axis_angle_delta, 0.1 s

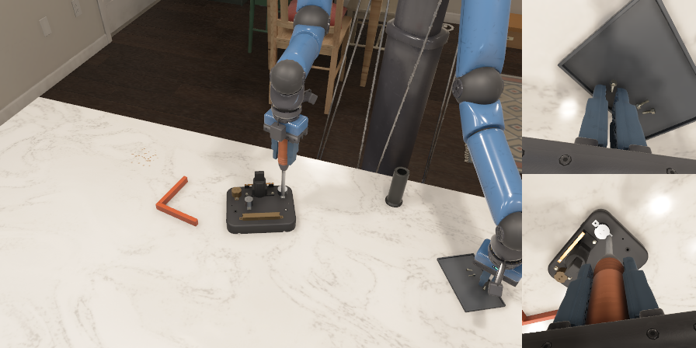R 462 43 939, 0 0 -100, -25 97 0, 32. L 287 552 778, -19 -3 -98, 14 -99 0, 10. Base. Camera 1082 658 1674, -49 -55 -68, -75 66 0

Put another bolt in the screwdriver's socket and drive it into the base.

right position: 0.0 0.2 -0.4; rotation: -0.84 -0.53 -0.13 0.1; gripper: 0.0
left position: 0.0 0.1 -0.2; rotation: -0.80 -0.53 -0.30 0.1; gripper: 0.0
base: 0.0 0.0 0.0
